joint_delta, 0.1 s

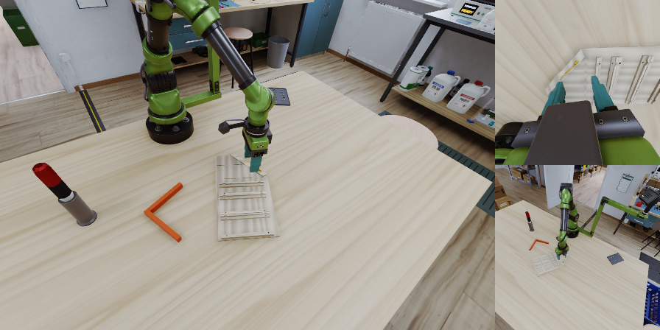R joints 4 23 27 116 -29 52 -50, 348 123 70, 0 0 -100, 93 -36 0, 52. Camera 703 -203 584, -50 44 -74, 59 80 8

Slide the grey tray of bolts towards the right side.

R452488532503491517496486
